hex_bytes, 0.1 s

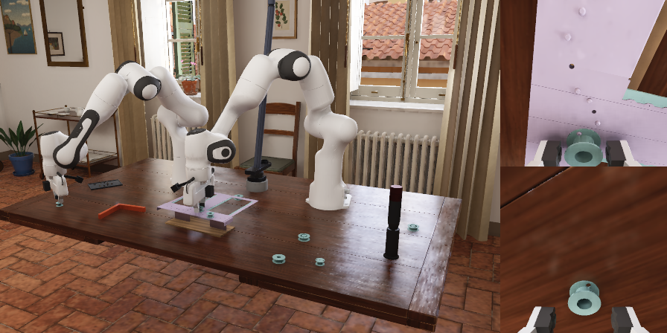R -823 635 1826, 0 100 0, 59 0 -81, 44. L -192 585 1565, 0 100 0, 29 0 96, 35. Camera 669, 0 27 96, 100 1 0

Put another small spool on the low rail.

8008008007FF7FF85471C8008008008008008008E9
